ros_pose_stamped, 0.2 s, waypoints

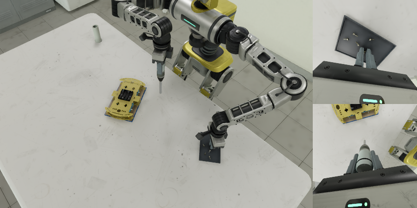R 353 78 1054, 1 0 -100, -84 -55 -1, 35. L 321 405 778, 0 0 -100, -56 -83 0, 8. Base. Camera 858 651 1822, -38 -46 -80, -76 65 -1
right_pose: {position: {x: 0.3533, y: 0.0779, z: 1.0540}, orientation: {x: -0.880, y: 0.475, z: -0.002, w: 0.002}}
right_gripper: {position: 0.0345}
left_pose: {position: {x: 0.3214, y: 0.4055, z: 0.7776}, orientation: {x: 0.955, y: -0.295, z: -0.002, w: 0.000}}
left_gripper: {position: 0.0083}
base: {forward: 0.0000, left: 0.0000, turn_left: 0.000}

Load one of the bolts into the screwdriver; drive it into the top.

right_pose: {position: {x: 0.3531, y: 0.0779, z: 1.0551}, orientation: {x: -0.880, y: 0.475, z: -0.002, w: 0.002}}
right_gripper: {position: 0.0246}
left_pose: {position: {x: 0.3177, y: 0.4073, z: 0.7886}, orientation: {x: 0.956, y: -0.295, z: -0.001, w: 0.000}}
left_gripper: {position: 0.0092}
